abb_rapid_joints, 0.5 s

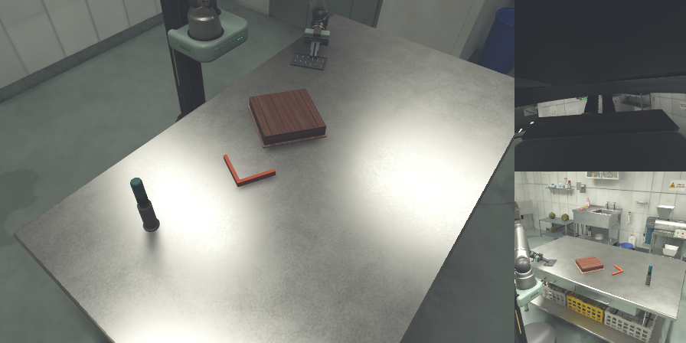R joints -51 55 -3 98 -59 77 -27, 485 218 17, 43 -82 -39, 89 46 0, 6. Torso joints 430. Base. Camera 1252 -1091 933, -42 51 -75, 77 64 0
MoveAbsJ [-51.4,55.3,-3.5,97.5,-58.8,77.1,-26.7], vmax, fine, tool0;
g_MoveTo 6.4;
Set_torso [429.9];
Set_base [0.0,0.0,0.0];

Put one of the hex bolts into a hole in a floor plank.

MoveAbsJ [-49.2,50.3,-3.7,101.8,-59.3,72.3,-24.5], vmax, fine, tool0;
g_MoveTo 7.0;
